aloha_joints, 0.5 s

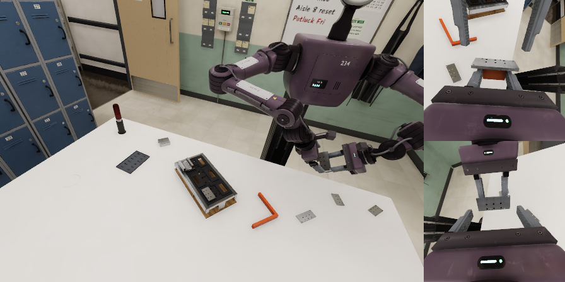R joints 71 54 -82 112 -54 24 -109, 394 -36 274, -21 73 -65, 93 -5 -35, 100. L joints 70 45 -85 106 -60 22 -114, 381 15 237, -30 -64 -71, -93 5 36, 49. Torso joints 815. Base. Camera 993 -454 753, -79 -1 -61, -8 99 9
[1.229, 0.787, -1.484, 1.847, -1.040, 0.379, -1.995, 0.44, 1.231, 0.946, -1.430, 1.951, -0.947, 0.424, -1.899, 0.91, 0.815, 0.000, 0.000, 0.000]

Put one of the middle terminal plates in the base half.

[1.229, 0.789, -1.483, 1.849, -1.039, 0.381, -1.995, 0.35, 1.191, 0.888, -1.449, 1.943, -0.908, 0.358, -1.889, 0.91, 0.815, 0.000, 0.000, 0.000]
